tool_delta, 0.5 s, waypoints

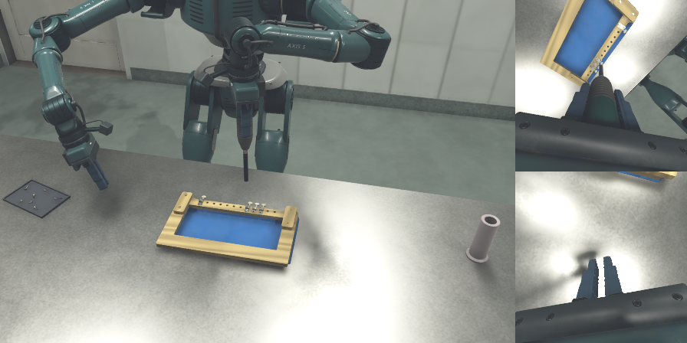R -393 760 951, 34 93 -14, 16 -20 -97, 10. L -31 572 919, 1 100 1, -19 0 98, 35. Base. Camera 832, 0 61 80, 100 0 0

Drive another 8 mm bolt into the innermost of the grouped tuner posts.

R313470446529472444501 L500500499500500500465 B500500500
